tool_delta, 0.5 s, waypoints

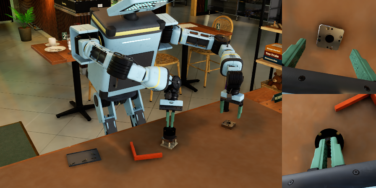R 135 761 1348, -8 84 -53, -100 -5 6, 9. L 478 790 1523, 0 100 0, -77 0 64, 88. Camera 870, 0 40 91, 100 1 0

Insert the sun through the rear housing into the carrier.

R500500503500500500515 L500500500
